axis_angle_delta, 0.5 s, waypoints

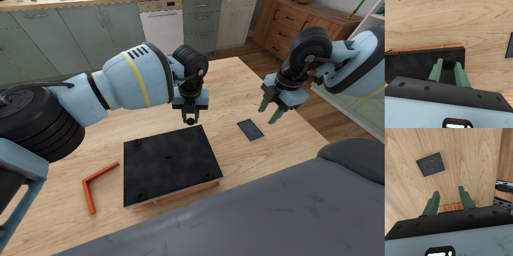R 404 -362 203, 0 0 -100, -100 1 0, 46. L 499 -122 163, 0 0 -100, -34 -94 0, 30. Base. Head -18 53. Camera 182 -23 549, 57 -19 -80, -32 -95 0

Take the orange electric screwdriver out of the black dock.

right position: -0.1 0.1 -0.1; rotation: 0.61 0.31 0.73 0.2
left position: 0.0 0.0 -1.6; rotation: -0.70 0.60 -0.38 0.1; gripper: 2.8
base: 0.0 0.0 0.0
head: 0.2 0.0
